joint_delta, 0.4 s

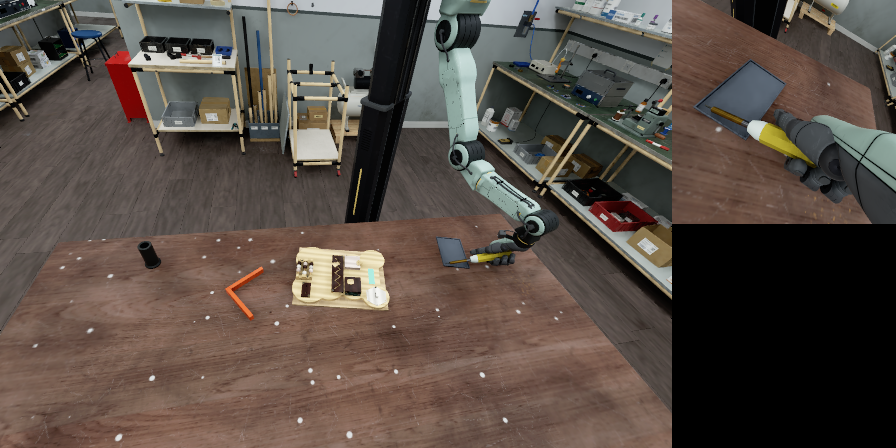R joints 30 29 61 4 -101 -147, 546 -288 767, 18 -41 -90, -44 78 -44, 0, tips 81 114 95, 28 41 85, 7 39 70, -16 38 59. Torso joints 686. Base. Camera 407 -1215 1592, -37 64 -68, 82 57 9

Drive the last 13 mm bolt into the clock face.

R504488519498492487500t498500501i500500497m500504499r501504499 B500500500
